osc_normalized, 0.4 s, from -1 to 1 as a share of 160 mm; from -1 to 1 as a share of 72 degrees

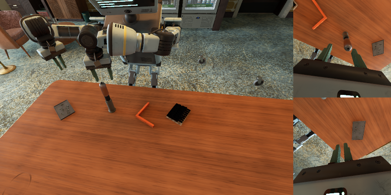R 456 -330 292, 0 0 -100, 88 -47 -1, 12. L 507 -67 279, 0 1 -100, 29 -96 -1, 62. Base. Camera 995 258 717, -65 -15 -74, -17 98 -5

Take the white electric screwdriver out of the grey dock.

[0.000, 0.000, 0.000, 0.000, 0.000, 0.000, 0.78, 0.000, 0.000, 0.000, 0.000, 0.000, 0.000, -0.13, 0.000, -0.174, 0.000]
